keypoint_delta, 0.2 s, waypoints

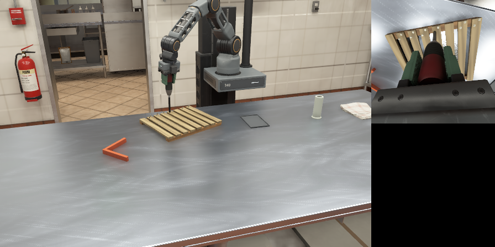R -97 445 1581, -10 99 13, 81 1 58, 35. Base. Camera 638, -1 40 92, 100 2 0

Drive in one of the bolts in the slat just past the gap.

R500503500509500505494500494 B500500500
